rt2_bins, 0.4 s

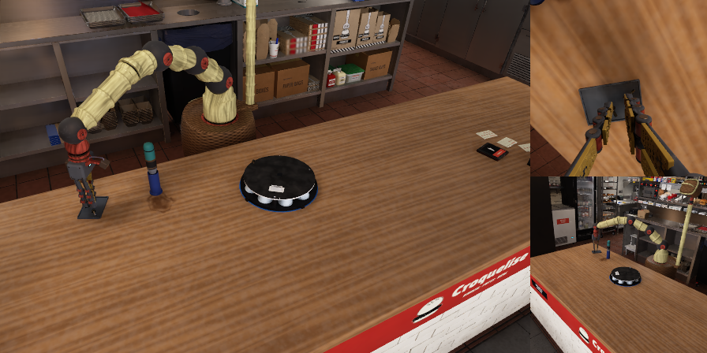R 474 -657 51, -1 -3 -100, 86 -51 1, 20. Base. Camera 1682 -622 988, -70 37 -61, 45 89 3

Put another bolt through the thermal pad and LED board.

0 117 129 127 115 136 199 217 128 128 128
